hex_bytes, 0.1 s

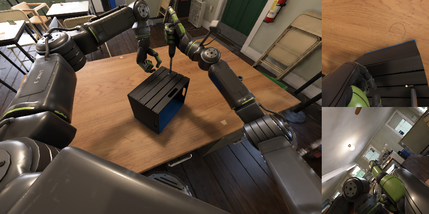R -12 194 505, -99 -11 4, 6 -17 98, 0, tips 64 95 80, 22 35 64, 5 32 57, -11 29 54, -28 42 69. L -17 350 470, 68 61 -41, 68 -73 5, 2, tips 18 -35 107, 18 -60 108, 6 -44 74, -10 -40 66, -21 -39 60. Base. Camera 602, 0 81 59, 100 0 0

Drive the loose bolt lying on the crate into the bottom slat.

7F080A80C800800800FFF800800800800800800800800800800800800800800800800800800800800800FA8800800800800800800800800800800800800800800800800800800
